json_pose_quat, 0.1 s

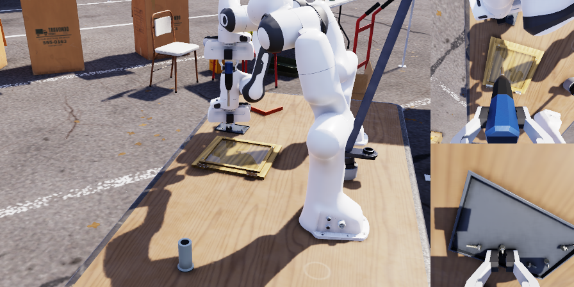R 546 -292 16, 1 0 -100, -94 -35 -1, 9. L 498 -99 369, 0 -1 -100, -98 -18 0, 32. Camera 34 1705 901, 25 -87 -43, -96 -28 0
{"right": {"position": [0.546, -0.292, 0.016], "rotation": [0.003, -0.821, 0.570, -0.004], "gripper": 0.009}, "left": {"position": [0.498, -0.099, 0.369], "rotation": [0.003, 0.767, -0.641, 0.003], "gripper": 0.032}}

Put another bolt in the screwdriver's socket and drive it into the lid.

{"left": {"position": [0.499, -0.099, 0.370], "gripper": 0.000}}
